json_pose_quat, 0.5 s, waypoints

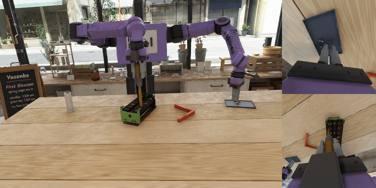R 535 -82 240, 0 1 -100, -45 -89 -1, 30. L 472 463 41, 0 0 -100, 63 -77 0, 12. Base. Camera 1412 -186 475, -93 12 -35, 14 99 -6
{"right": {"position": [0.535, -0.082, 0.240], "rotation": [0.003, -0.973, 0.229, 0.001], "gripper": 0.030}, "left": {"position": [0.472, 0.463, 0.041], "rotation": [0.001, 0.942, 0.335, -0.001], "gripper": 0.012}, "base": [0.000, 0.000, 0.000]}

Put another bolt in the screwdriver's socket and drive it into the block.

{"right": {"position": [0.534, -0.082, 0.238], "rotation": [0.008, -0.972, 0.234, -0.001], "gripper": 0.000}, "base": [0.000, 0.000, -0.001]}
